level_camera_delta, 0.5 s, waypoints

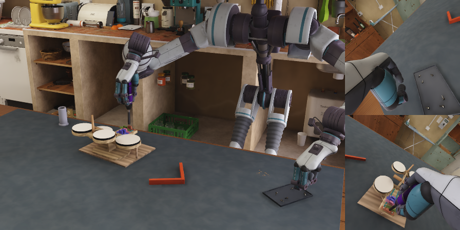R -188 579 1652, 1 100 3, -56 3 -83, 25, tips 22 35 153, 33 81 155, 9 80 153. L 443 716 1159, 0 100 0, 78 0 63, 0, tips 24 -44 134, 27 -72 136, 9 -54 93. Base. Camera 1547, 0 37 93, 100 0 0

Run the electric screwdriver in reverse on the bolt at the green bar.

R483496479502541480485t502524493i498487496m500489496 L501500500t500500500m500500500 B500500500
